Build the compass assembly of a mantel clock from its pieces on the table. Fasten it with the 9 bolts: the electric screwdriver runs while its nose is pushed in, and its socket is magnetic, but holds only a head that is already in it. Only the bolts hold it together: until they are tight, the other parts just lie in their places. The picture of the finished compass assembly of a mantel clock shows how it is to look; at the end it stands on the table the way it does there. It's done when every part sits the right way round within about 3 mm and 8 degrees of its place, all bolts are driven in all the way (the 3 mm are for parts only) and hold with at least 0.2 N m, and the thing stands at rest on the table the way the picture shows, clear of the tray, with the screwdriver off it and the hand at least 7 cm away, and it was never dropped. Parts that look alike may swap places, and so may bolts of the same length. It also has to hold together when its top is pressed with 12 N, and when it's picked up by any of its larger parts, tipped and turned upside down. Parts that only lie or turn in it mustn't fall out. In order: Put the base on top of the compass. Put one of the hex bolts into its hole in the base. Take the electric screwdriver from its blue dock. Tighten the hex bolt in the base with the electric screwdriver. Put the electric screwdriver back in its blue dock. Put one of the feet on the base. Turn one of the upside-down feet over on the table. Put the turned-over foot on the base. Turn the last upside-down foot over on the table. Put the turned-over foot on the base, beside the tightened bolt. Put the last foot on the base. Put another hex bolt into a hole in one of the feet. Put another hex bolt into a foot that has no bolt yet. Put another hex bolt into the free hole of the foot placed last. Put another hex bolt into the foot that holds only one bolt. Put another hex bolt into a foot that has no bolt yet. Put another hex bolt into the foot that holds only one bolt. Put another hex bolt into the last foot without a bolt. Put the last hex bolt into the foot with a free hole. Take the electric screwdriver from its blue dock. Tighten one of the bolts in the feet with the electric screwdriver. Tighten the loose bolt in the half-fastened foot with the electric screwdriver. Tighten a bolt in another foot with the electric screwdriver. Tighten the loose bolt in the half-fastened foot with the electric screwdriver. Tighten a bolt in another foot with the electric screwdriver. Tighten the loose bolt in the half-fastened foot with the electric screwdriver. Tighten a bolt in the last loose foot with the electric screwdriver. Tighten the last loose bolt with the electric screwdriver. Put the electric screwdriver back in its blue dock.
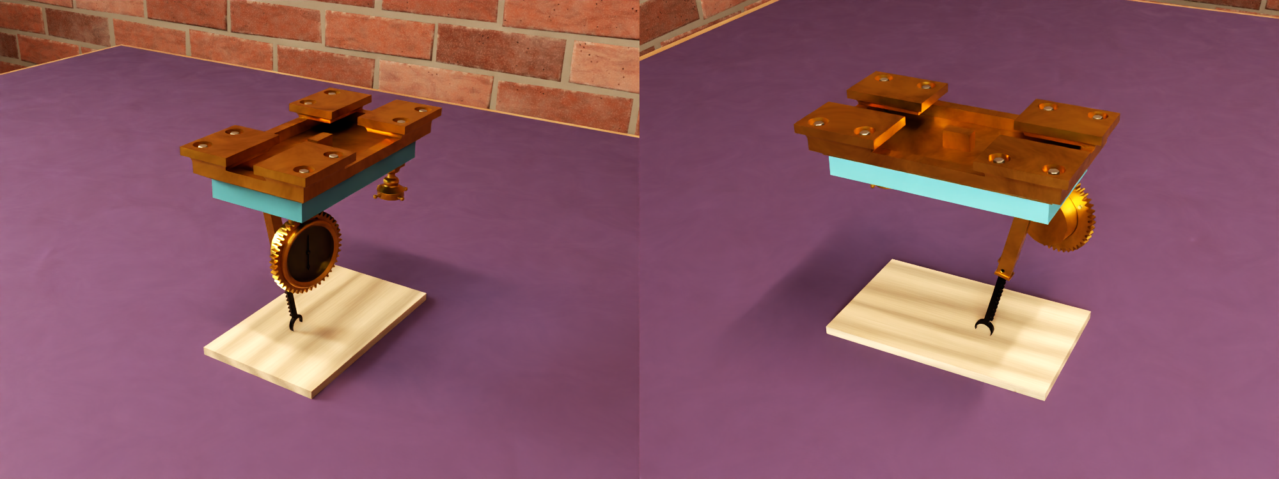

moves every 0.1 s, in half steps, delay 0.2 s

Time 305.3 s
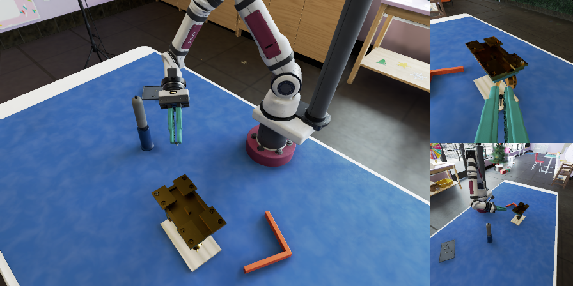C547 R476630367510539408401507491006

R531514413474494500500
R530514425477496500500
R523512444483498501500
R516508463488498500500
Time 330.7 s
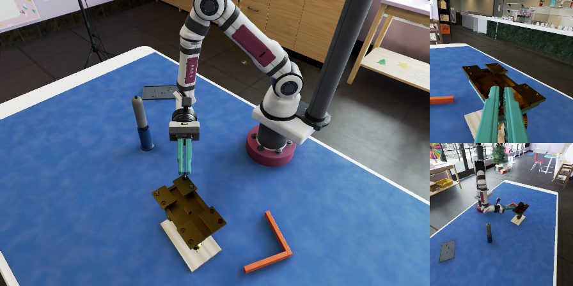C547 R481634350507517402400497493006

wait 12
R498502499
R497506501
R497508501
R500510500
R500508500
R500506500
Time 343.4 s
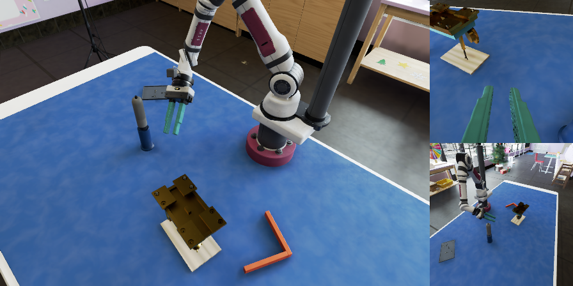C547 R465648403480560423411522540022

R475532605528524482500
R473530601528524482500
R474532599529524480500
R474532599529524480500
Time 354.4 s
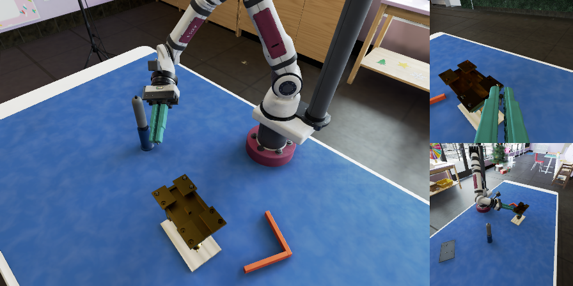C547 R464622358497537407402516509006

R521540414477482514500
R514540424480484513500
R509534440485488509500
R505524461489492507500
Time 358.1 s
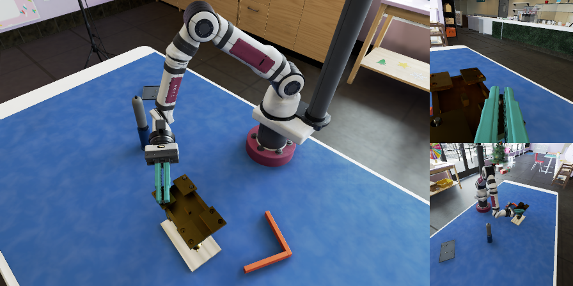C547 R470637332512517402401502488006

hold
hold
hold
hold
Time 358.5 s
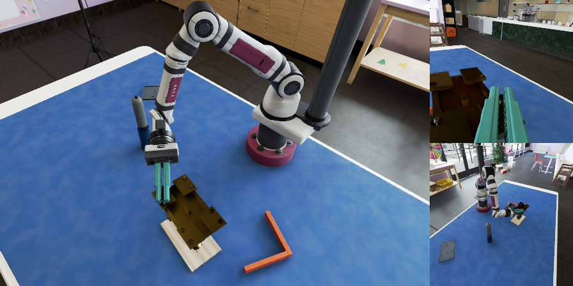C547 R470637332512517402401502488006

R500502500
R500504500
R500504500500498500514
R500502500500498500507
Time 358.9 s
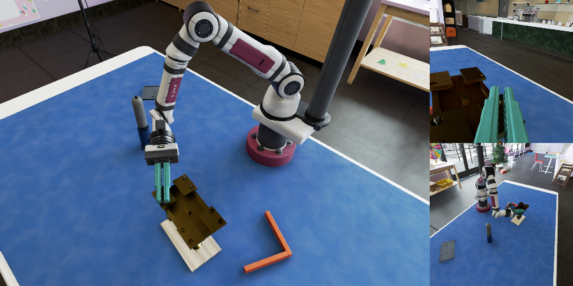C547 R470637332512517402401502488006

hold
hold
hold
hold
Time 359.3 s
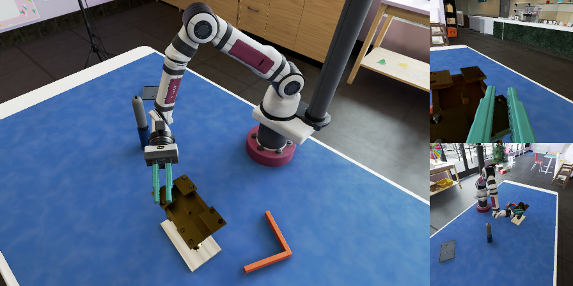C547 R470637332513517402401502487013

hold
hold
hold
hold
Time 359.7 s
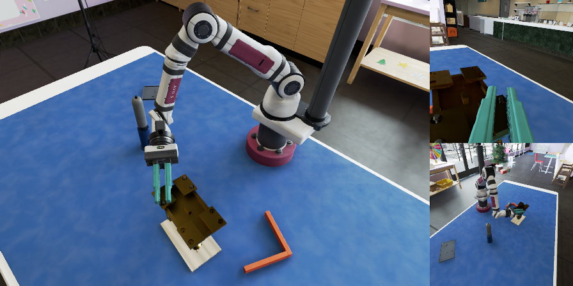C547 R470637332513517402401502487013

hold
hold
hold
hold
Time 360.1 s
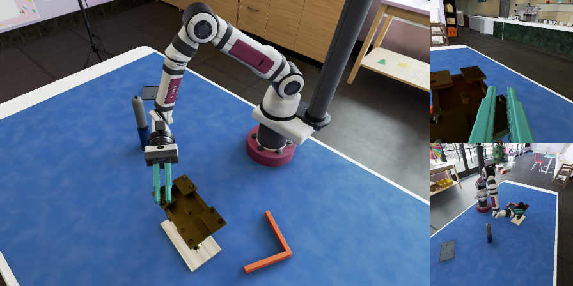C547 R470637332513517402401502487013

hold
hold
hold
hold
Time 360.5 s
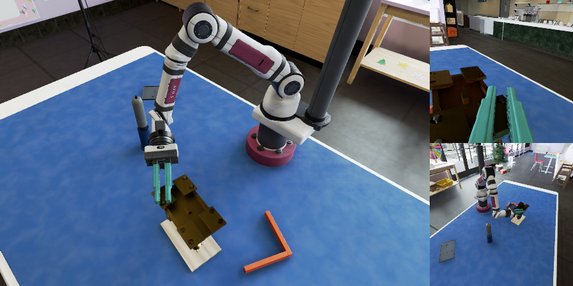C547 R470637332513517402401502487013

hold
hold
hold
hold
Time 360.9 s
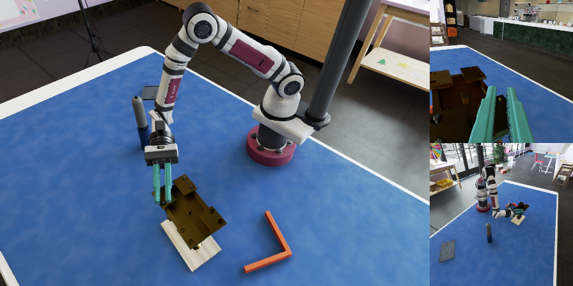C547 R470637332513517402401502487013

hold
hold
hold
hold
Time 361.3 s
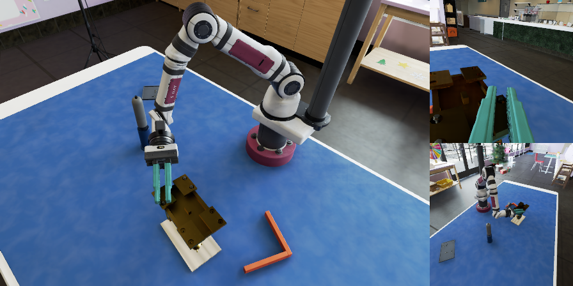C547 R470637332513517402401502487013

hold
hold
hold
hold
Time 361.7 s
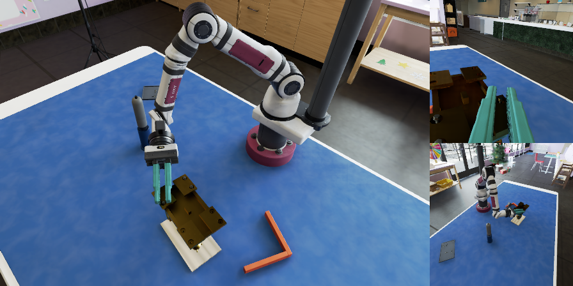C547 R470637332513517402401502487013

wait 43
R502494501
R501486503499500502500
R500472512500498507500
R497460524502496515500
R493450545502492527500
R490448562503488537509
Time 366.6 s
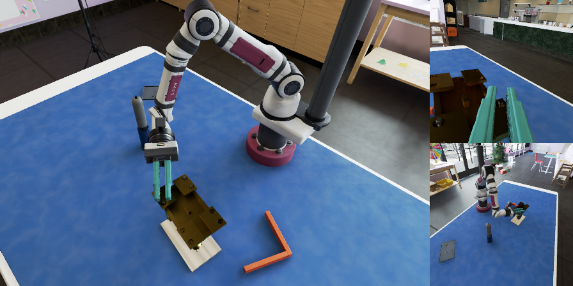C547 R470633334513518402401499486013

R487448577504484547500
R486448586505482553500
R484452589506480555500
R480456589506478555500
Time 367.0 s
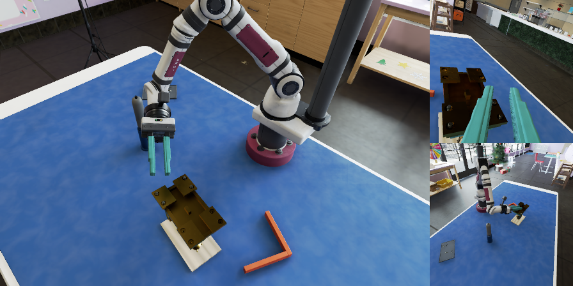C547 R467622347515524404407471478022

R481464592507476556500
R482472597509476557500
R480480601511474559500
R478486604511472559500
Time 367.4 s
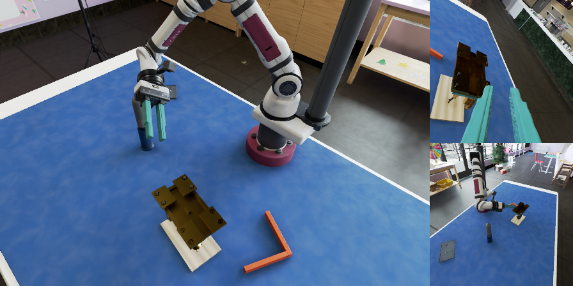C547 R463613366517536408430439463022

R478496607513470558500
R479506609513470558500
R479514609514468556500
R477522608517466553500
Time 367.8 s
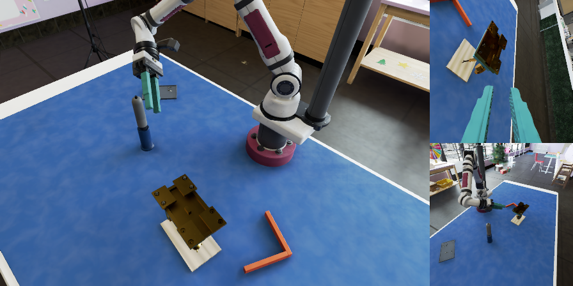C547 R459611388516551415469421447022

R477526606519464552500
R478532604520464550500
R479536602521464546500
R479540602522464544500
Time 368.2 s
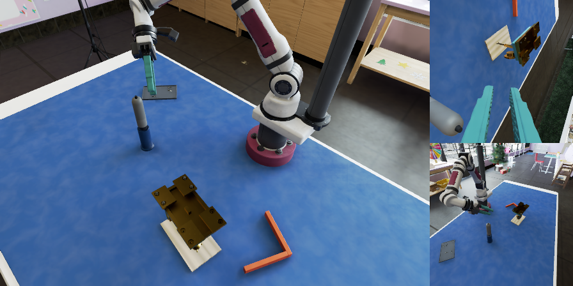C547 R455615410514566426514425436022

R480546603522464540500
R482550604523464538500
R480556603525462535500
R477560601527462533500
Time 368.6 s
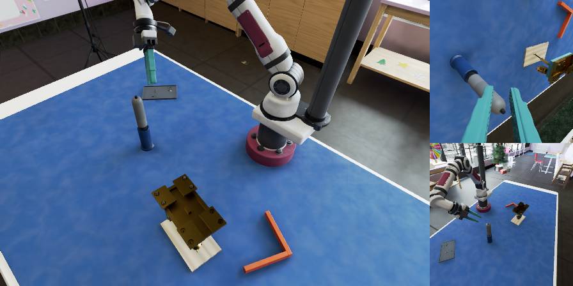C547 R451623431509579439551444435022

R476564596526462530500
R476564591526464526500
R478566592526464523500
R478566592527464521500
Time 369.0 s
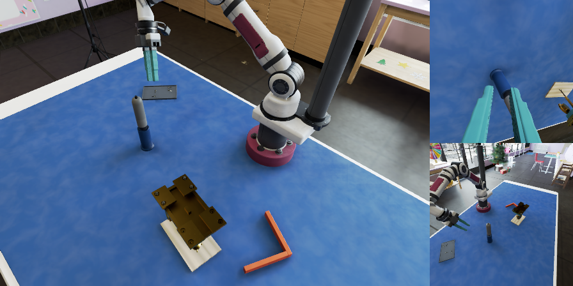C547 R446635452505589455578469445022

R478568592529464518500
R481570592528464515500
R480574593528464512500
R478576595528464512500
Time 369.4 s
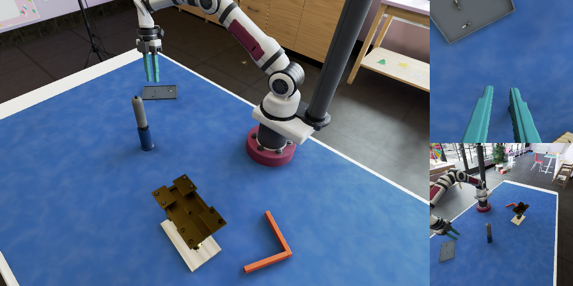C547 R442649470502596473592488464022

R481576592527466510500
R484572582526470507500
R489564564521476504500
R493554545515482502500
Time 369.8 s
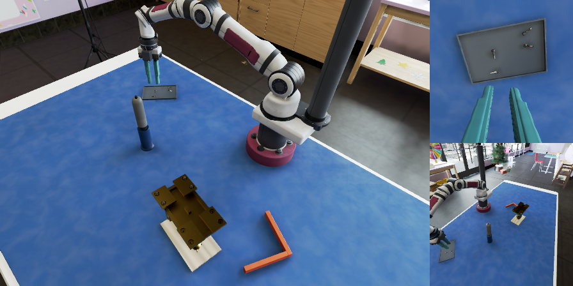C547 R438664489500600490599499487022

R496538526510490504500
R497524512
R500512504
hold
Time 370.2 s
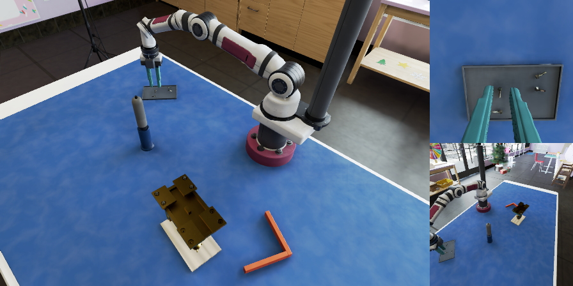C547 R437673497499600499600501498022

hold
hold
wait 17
R498504499
R498508499501498498500
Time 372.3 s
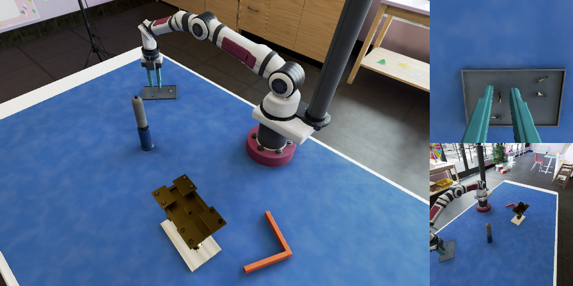C547 R437674497498600500600502498022

R498510499
R499510497500498500500
R499512497
R499512497500498500500
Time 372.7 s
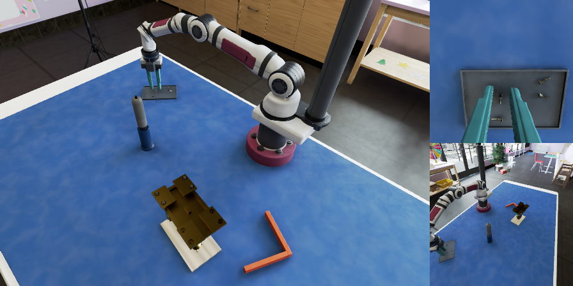C547 R437676497499600500600501499022

hold
R500504500
R500502500500500500478
hold
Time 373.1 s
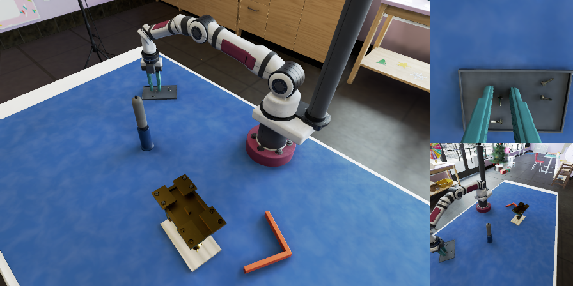C547 R437678497499600500600501500022

hold
R500502500
hold
hold
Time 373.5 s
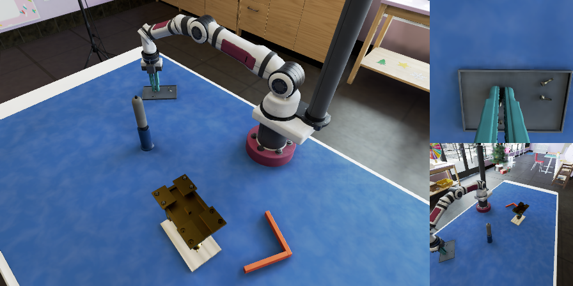C547 R437678497499600500600501500006

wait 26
R500498500
R501494498
R504480493502498497500
R510464485504496490500
R519450474508492484500
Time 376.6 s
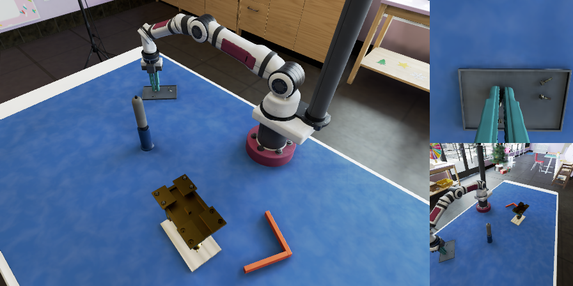C547 R437676496499600500600501500006

R528438459513488475500
R536434442519484469500
R542438432523482467500
R546442427526480469500
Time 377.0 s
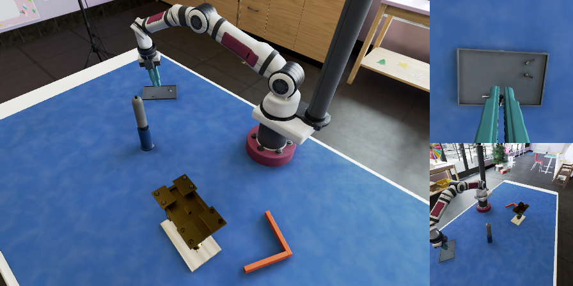C547 R442664488513599511599486508006

R547444428529480473500
R546446427530478479500
R544446422532476482500
R543446420535474486500
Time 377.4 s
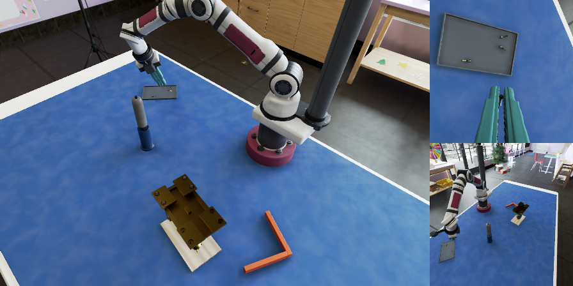C547 R452653473526591533593467517006

R543450420536474492500
R538452420535472496500
R533452417535470501500
R531454413534466507500
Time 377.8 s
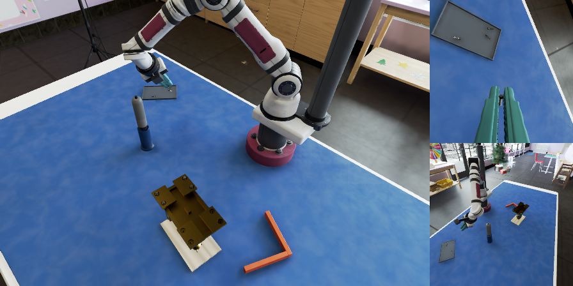C547 R460643456521577560587457525006

R530458410533464511500
R528462409529464514500
R528470406527462517500
R526476405523460519500
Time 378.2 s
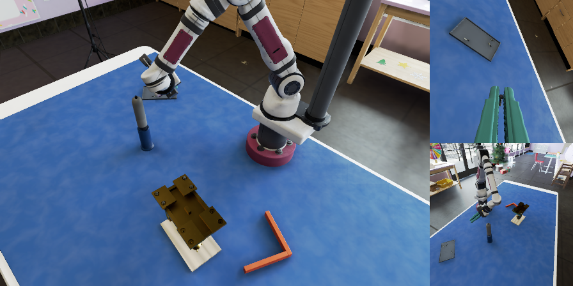C547 R467634438497561579582456537006

R525478407521458520500
R526484405515458521500
R530490403513456525500
R529494398508454524500
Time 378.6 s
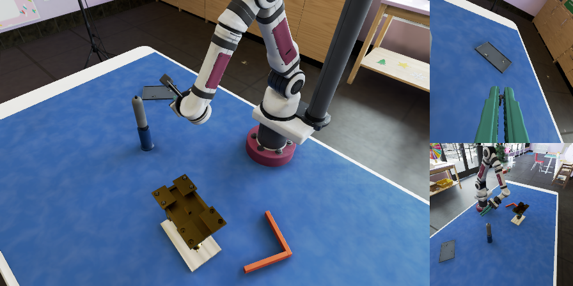C547 R473630418464546581574461555006

R525494395505452522500
R522496393502450523500
R522496389498448522500
R526496387496446521500
